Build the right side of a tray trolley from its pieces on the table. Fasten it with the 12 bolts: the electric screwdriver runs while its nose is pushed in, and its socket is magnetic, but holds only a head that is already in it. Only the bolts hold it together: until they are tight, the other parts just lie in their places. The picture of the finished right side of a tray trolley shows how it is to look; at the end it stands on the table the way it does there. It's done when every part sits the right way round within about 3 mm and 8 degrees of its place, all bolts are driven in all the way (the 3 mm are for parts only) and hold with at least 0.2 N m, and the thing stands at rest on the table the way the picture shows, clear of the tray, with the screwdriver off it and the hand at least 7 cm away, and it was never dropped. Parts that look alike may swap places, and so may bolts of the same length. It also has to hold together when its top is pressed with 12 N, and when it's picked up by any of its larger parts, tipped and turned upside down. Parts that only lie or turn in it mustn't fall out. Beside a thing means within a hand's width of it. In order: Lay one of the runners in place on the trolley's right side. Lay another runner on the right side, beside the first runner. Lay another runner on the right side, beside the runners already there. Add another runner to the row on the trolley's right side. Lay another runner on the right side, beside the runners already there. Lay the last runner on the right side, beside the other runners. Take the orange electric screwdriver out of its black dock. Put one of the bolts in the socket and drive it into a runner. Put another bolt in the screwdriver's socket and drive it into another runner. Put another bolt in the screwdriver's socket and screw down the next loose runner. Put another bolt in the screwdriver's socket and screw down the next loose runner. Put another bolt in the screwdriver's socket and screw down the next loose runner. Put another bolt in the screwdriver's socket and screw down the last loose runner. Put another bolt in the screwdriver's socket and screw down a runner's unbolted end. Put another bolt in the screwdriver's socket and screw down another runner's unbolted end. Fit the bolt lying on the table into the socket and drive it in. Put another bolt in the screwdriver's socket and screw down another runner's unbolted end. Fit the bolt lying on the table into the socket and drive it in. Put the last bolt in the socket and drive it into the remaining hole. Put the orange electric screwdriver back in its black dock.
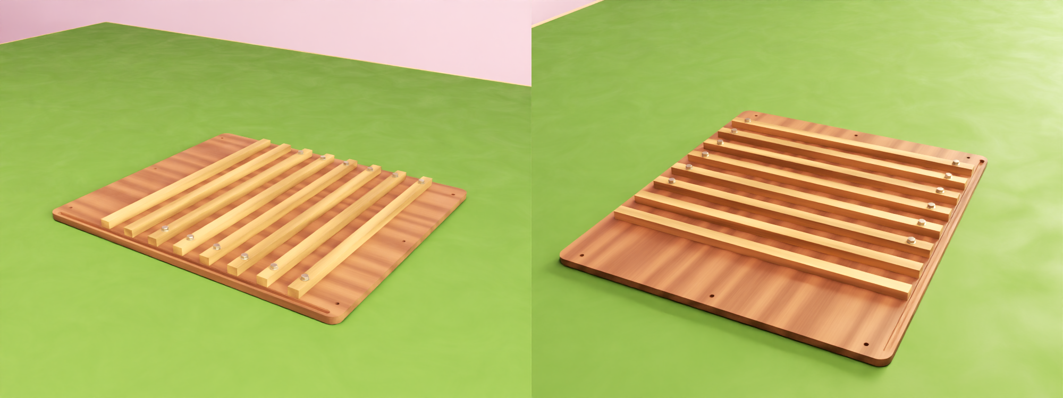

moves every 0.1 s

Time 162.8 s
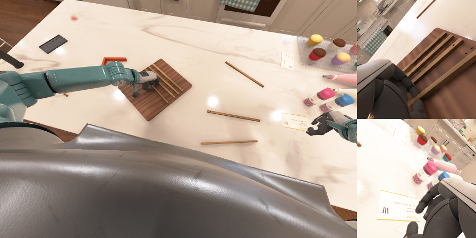C569 R633614286500600500571500570010t518530607i518565608m506543574e613582197 L468636348506600506429509430000t517465606i519446608m507457569e390565293 E515569

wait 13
L499500500
L498499501500499500500
L498499501500497500500
L499500501m500500501
L500501500
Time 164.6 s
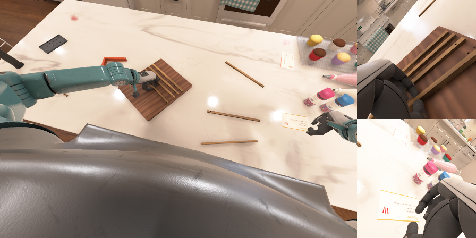C569 R633614286500600500571500570010t518530607i518565608m506543574e613582197 L467636348506600506431509428000t517465607i519446608m507457569e389565292 E515569

L500501500
hold
hold
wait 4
Li500501499m500500501
Lt501500500
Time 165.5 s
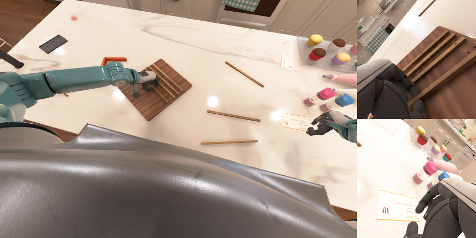C569 R633614286500600500571500570010t518530607i518565608m506543574e613582197 L467636348506600506431509428000t517465606i519446608m507457570e389565292 E515569

Lt501500500i500501500m499500500
Lt500501500i500499500m500500499
L500500500t500502500
Lt500503501i500498500
Lt500504501i500497500
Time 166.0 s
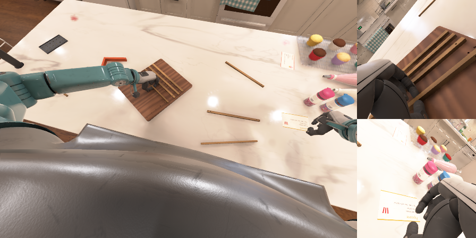C569 R633614286500600500571500570010t518530607i518565608m506543574e613582197 L467636348506600506431509428001t517467606i519444608m507457569e389565292 E515569

Lt500504501
Lt500504501i500497500
Lt499503500
hold
hold
Lt500501500
hold
hold
hold
hold
hold
Lt500500501
hold
hold
hold
hold
Lt501500500
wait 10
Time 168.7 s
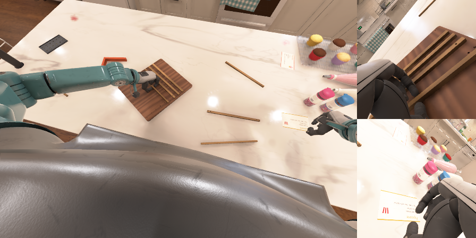C569 R633614286500600500571500570010t518530607i518565608m506543574e613582197 L467636348506600506431509428006t517470606i519441608m507457569e389565292 E515569

Lt500499500
hold
L500500501502499499500
L499499501504499496500
L500499501505500494500
L502499502505500494500i499499500m500500501
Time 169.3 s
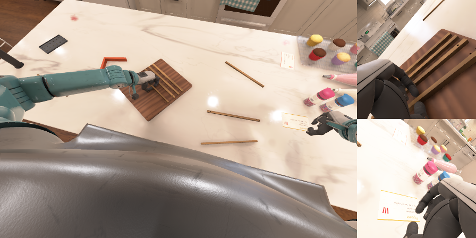C569 R633614286500600500571500570010t518530607i518565608m506543574e613582197 L467636349512599512432517429005t517469606i519441608m507457569e388566290 E515569

L503499503504500495500t500499500i499498500m500500502
L503499503m500500503
L503499503
L503498502t500499500m500500502
L502498502
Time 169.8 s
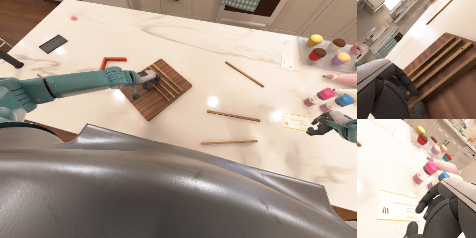C569 R633614286500600500571500570010t518530607i518565608m506543574e613582197 L469635350515598514433521429005t517468606i518439608m507457572e389567290 E515569

L502498502
L502499502m500500501
L502499502
L502499502499500501500
L501499501497500503500
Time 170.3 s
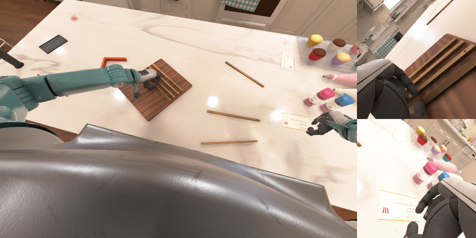C569 R633614286500600500571500570010t518530607i518565608m506543574e613582197 L470634351514598513432519429005t517467606i518439608m507457573e389567291 E515569

L499499499495500506500t500503500i500497500
L497500496493500508500t500504500
L497502495494500507500t500503500m500500501
L498504496
L498503498
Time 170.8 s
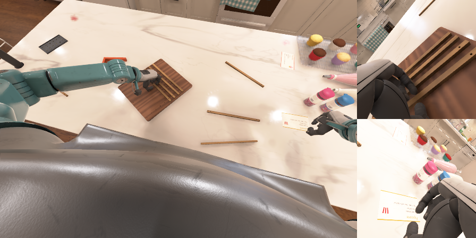C569 R633614286500600500571500570010t518530607i518565608m506543574e613582197 L468635349505600505431507428009t517471606i518436608m507457574e391565294 E515569

L498502498
hold
L499501499
L499499499499500501500
L499496499498500502500
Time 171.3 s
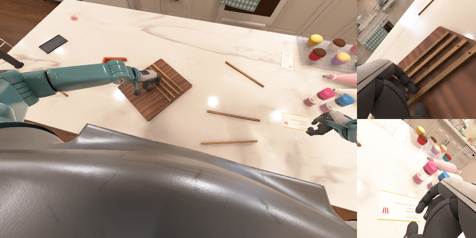C569 R633614286500600500571500570010t518530607i518565608m506543574e613582197 L468635349504600504431505428010t517471606i518435608m507457574e390565294 E515569

L502493497498500502500i500501499
L506492491498500502500
L509492487498500502500
L510492485499500502500e501498503
L507494488499500501500
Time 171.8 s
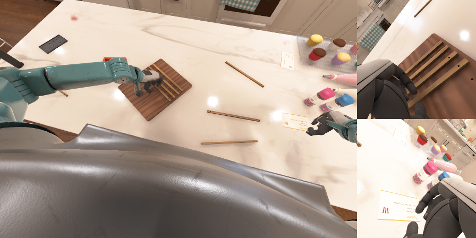C569 R633614286500600500571500570010t518530607i518565608m506543574e613582197 L471631343500600501431501428009t517471606i518436607m507457574e391564295 E515569

L503497494
L501499499
hold
hold
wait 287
R499498501500498500500 L500499500
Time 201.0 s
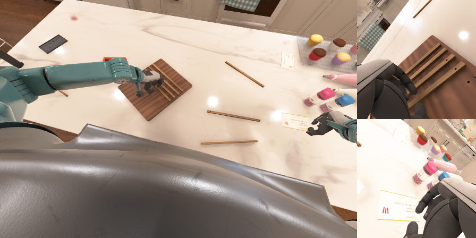C569 R633614286500600499571500570010t518530607i518565608m506543574e613582197 L472631342500600500431500428009t517471606i518436607m507457574e391563295 E515569

R498495501500495500500 L499498500
R495490503500490500500 L493496502
R492484505500485500500 L486494504
R490478507500479500500 L475492507
R488474508500474500500 L463491510
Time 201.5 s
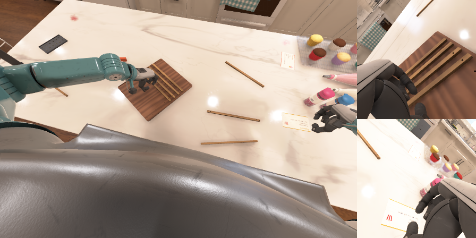C569 R629606288500600499549500587010t518530607i518565608m506543574e617577197 L464628344500600500431500428009t517471606i518436607m507457574e387559293 E515569

R486473509500471500500 L455490512
R485473509500470500500i500499500 L451490513
R486473509500471501500 L448491514
R486475509500471501500 L447491514
R486476509500470501500t500501500 L447490515
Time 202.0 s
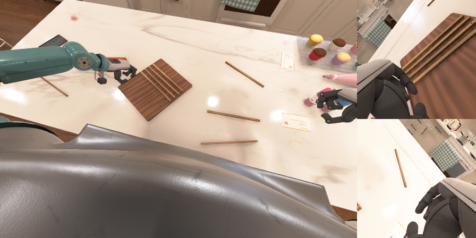C569 R621592293501600499496501600009t518529607i518564608m506543574e625565200 L436622351500600500431500427009t517471606i518436607m507457574e377547284 E515569

R486479508500470500500 L448491515
R486481509500471500500 L448492515
R486484510500471501500 L448492514
R486486509500471501500e510477521 L448491514
R487489508500472501500 L450492514
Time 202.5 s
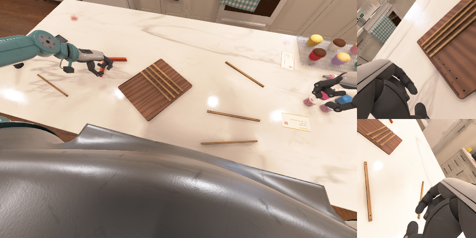C569 R613582298501600499444501583008t518530607i518564608m506543574e632552210 L408618359500600500431500427009t517471606i518436607m507457574e374542280 E515569

R487492509500471500500i500499500 L454492513
R486494510500470500500 L459494511
R485496510500470500500 L468495509
R485499509500471500500 L479496506
R485502509500471500500t500501500 L488497503500500501500
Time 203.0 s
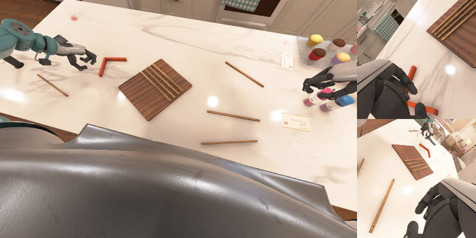C569 R606581302501600500411501546008t518531607i518563608m506543574e630559229 L391615364500600500431500428009t517471606i518436607m507457574e375543281 E515569

R485505509500471500500
R485508510500471500500e492501533
R486511509500471500500e495492529
R487514509500470500500i500499500e495488527
R487516509500470500500e493488527
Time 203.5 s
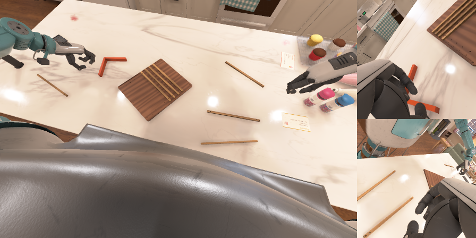C569 R599585307500600500400500492007t518531607i518563608m506543574e626558246 L390614364500600500431500428009t517471606i518436607m507457574e375543281 E515569

R486519509500471500500e492489527
R485522509500471500500e490490527
R486524509500471500500e488490527
R485525509501471500500e485490528
R485527509501471500500e482494528
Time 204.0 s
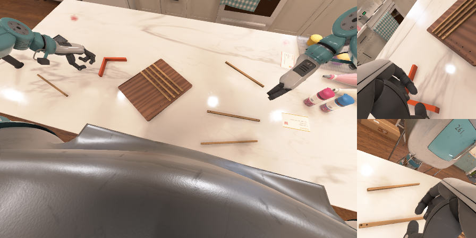C569 R591597312500600500419500441006t518532607i518562608m506543574e620552261 L390614364500600500431500428009t517471606i518436607m507457574e375543281 E515569

R486529509501470500500e479496528
R486531509500470500500e477498528
R486531509500471499500e475500527
R487529509501473499500
R488525507501477500500
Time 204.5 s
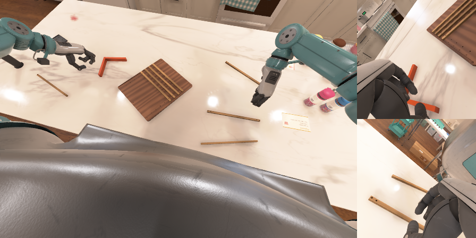C569 R583615317500600500465500406006t518532607i518562608m506543574e607552276 L390614364500600500431500428009t517471606i518436607m507457574e375543281 E515569

R491520505500482500500
R494513504500488500500
R496507502501494500500
R499503500501498500500
hold
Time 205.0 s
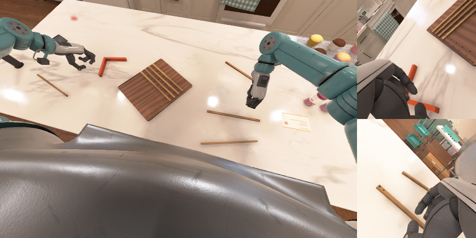C569 R581620318500600500480500402006t518532607i518562608m506543574e601555279 L390614364500600500431500428009t517471606i518436607m507457574e375543281 E515569

hold
hold
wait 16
R498501499
R495505496
R490511490499500500500
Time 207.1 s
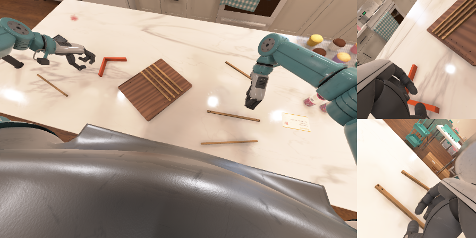C569 R579621318500600501480500402006t518532607i518562608m506543574e601555279 L390614364500600500431500428009t517471606i518436607m507457574e375543281 E515569

R483518484498500500500
R479522480498500500500
R478523479498500500500
R481522481e498511495
R486520486499500501500
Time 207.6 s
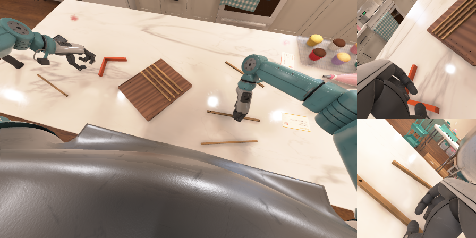C569 R569633307500600497480497402006t518532607i518562608m506543574e601562276 L390614364500600500431500428009t517471606i518436607m507457574e375543281 E515569

R492516492
R497510497
R500505501
R501504503
R501503505
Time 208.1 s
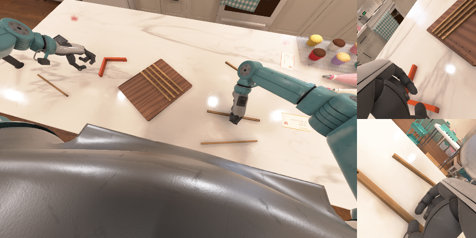C569 R567637307499600497480497402005t518533605i518562608m506543574e599565276 L390615364500600500431500428009t517471606i518436607m507457574e375543282 E515569

R502503505
R502503506502500499500
R501502505503500499500
R500500504
R501500502501500500500
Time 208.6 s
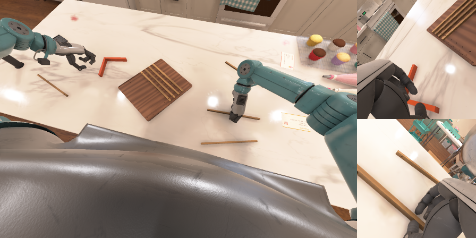C569 R568638309500600500480500402006t518532606i518562608m506543574e598565277 L390615364500600500431500428009t517471606i518436607m507457574e375543282 E515569

hold
R500500500
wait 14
R500501500t500502500i500497500
Rt500504500i500495500
hold
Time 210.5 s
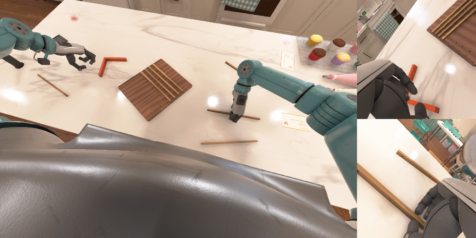C569 R568638309500600500480500402004t518533607i518560608m506543574e598565277 L390615364500600500431500428009t517471606i518436607m507457574e375543282 E515569

Rt500503500i501495500
Rt500502500i501495500
Rt500502500i501495500
Rt500498499i500499499
Rt500500498i500499498m500500498
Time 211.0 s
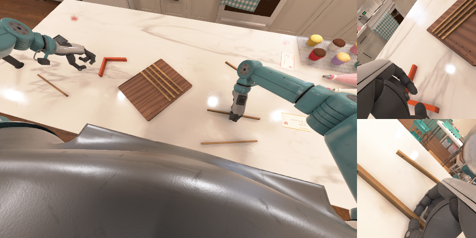C569 R568638309500600500480500402000t518535607i519555609m506543574e598565277 L390615364500600500431500428009t517471606i518436607m507457574e375543282 E515569

Rm500500497
Rt500503499i500498499m500500497
Ri500498500m500500497
Rm500500497
hold
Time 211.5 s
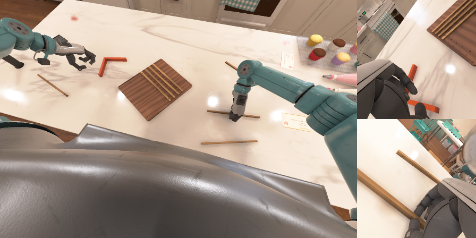C569 R568638309500600500480500402000t517536606i519555608m506543570e598565277 L390615364500600500431500428009t517471606i518436607m507457574e375543282 E515569

hold
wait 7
Rt501501500
hold
Rt501502500i501498499
hold
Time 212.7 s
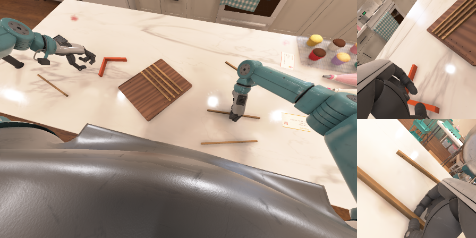C569 R568638309500600500480500402000t518535606i519555608m506543569e598565277 L390615364500600500431500428009t517471606i518436607m507457574e375543282 E515569

Rt500502499
Ri500497499
hold
hold
hold
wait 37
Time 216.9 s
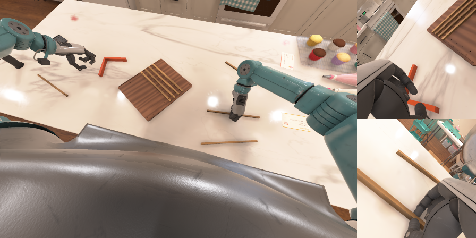C569 R568638309500600500480500402000t518535606i519554608m506543569e598565277 L390615364500600500431500428009t517471606i518436607m507457574e375543282 E515569

R500499500 L503500500
R501497500 L507500499
R501493500 L515500497
R500488500 L524500494
R505483501500502500500 L534500492
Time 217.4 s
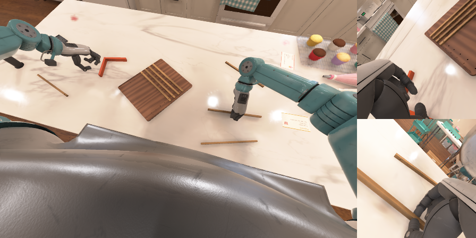C569 R568634309500600500480500402000t518535606i519554608m506543569e599564276 L398615362499600500431500427009t517471606i518436607m507457574e375542280 E515569

R512479502500505500500 L542500491
R522480503500509500500 L547500491
R531482503500513500500 L548499490
R540484504500517500500e521487488 L548499490
R545486505500519500500 L547500490
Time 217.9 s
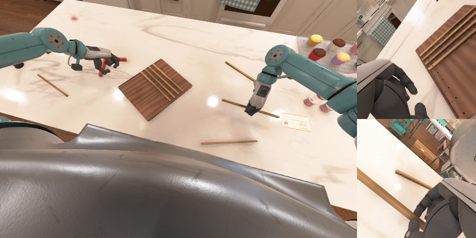C569 R582625311500600500461500408000t518535606i519554608m506543569e608558272 L421615358499600500431500428009t517471606i518436607m507457574e375542281 E515569

R548489505499520500500 L542501491
R549489506500520500500 L534501492e505503509
R544489505500518500500 L525500494
R538491503500516500500 L516499497
R527494502500512499500 L508500498
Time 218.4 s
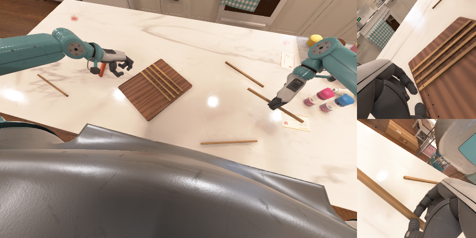C569 R606619313499600500432499427000t518535606i519554608m506543569e614554268 L437615354499600500431500427009t517471606i518436607m507457574e377544284 E515569

R518496502500507499500
R509497501500504499500
hold
hold
hold
hold
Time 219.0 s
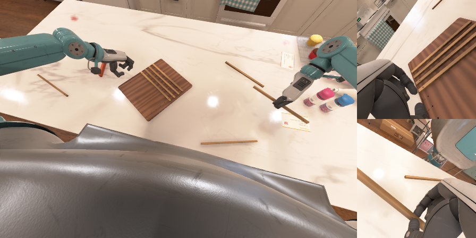C569 R610618314500600500427500432000t518535606i519554608m506543569e615553268 L438615354500600500431500428009t517471606i518436607m507457574e377544285 E515569

hold
B500503500
B500509500
B500516500
B500524500
B500532500
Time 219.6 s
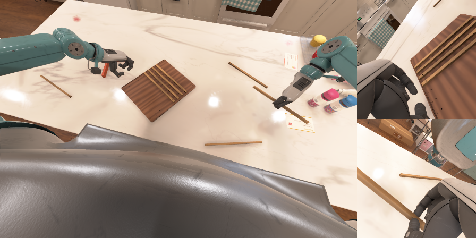C569 R610618313500600500426500432000t518535606i519554608m506543569e612553267 L437615354500600500431500428009t517471606i518436607m507457574e375544285 E515569

B500539499
B500545499
B500551500
B500556500
B500560499
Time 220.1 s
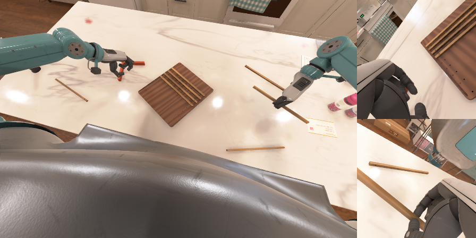C568 R607619318500600500427500432000t518535606i519554608m506543569e611555272 L434616359500600500431500428009t517471606i518436607m507457574e373546289 E515569

B499564499
B499566499
B500568500
B500569500
B500570499
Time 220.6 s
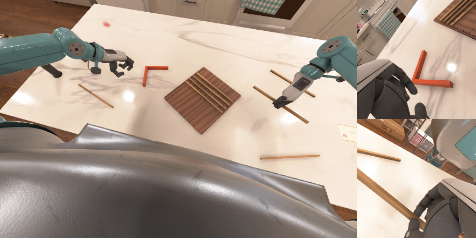C568 R603614316500600500427500432000t518535606i519554608m506543569e608549269 L431610355500600500431500427009t517471606i518436607m507457574e370540285 E515569

B500569499
B500567499
B500564500
R501500500 B500560500
B500556499
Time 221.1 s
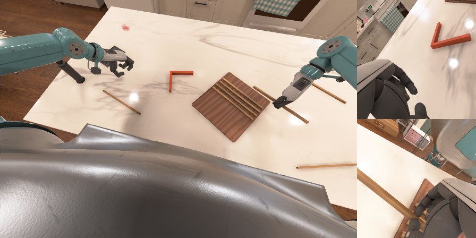C569 R607615315501600500427500432000t518535606i519554608m506543569e611550269 L434612356500600500431500428009t517471606i518436607m507457574e373541287 E515569

B500552499
B499546500
B499540500
B500533500
B500526500
